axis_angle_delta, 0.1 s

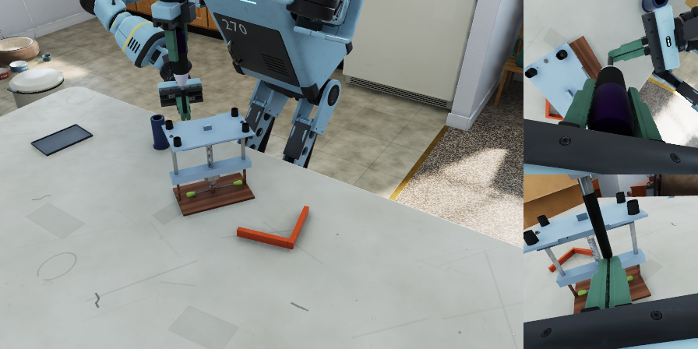R 470 113 167, 57 81 -17, 82 -58 -1, 1. L 477 122 334, 1 -2 -100, -93 -36 0, 37. Base. Camera 1160 980 762, -61 -54 -58, -66 75 -1

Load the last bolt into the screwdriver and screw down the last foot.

right position: -0.1 0.0 0.2; rotation: 0.59 -0.65 0.48 1.0; gripper: 0.0
left position: -0.1 0.1 0.3; rotation: 0.63 0.53 -0.57 0.1; gripper: 0.1
base: 0.0 0.0 0.0
